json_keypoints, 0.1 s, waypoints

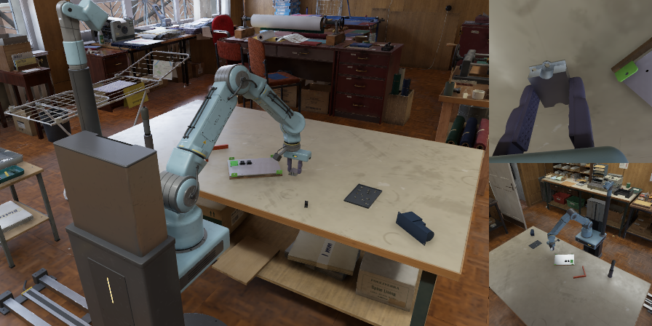R 588 -132 820, 1 0 -100, -3 100 0, 32. Base. Camera -694 -743 1543, 75 49 -44, 54 -84 -2
{"arm": {"points": [587.1, -131.9, 940.2, 588.7, -157.9, 820.3, 587.1, -106.1, 820.2]}, "base": [0.0, 0.0, 0.000]}

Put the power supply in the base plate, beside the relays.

{"arm": {"points": [599.1, -100.1, 947.2, 597.4, -121.2, 827.3, 602.3, -79.4, 827.2]}, "base": [-0.1, -0.2, 0.000]}
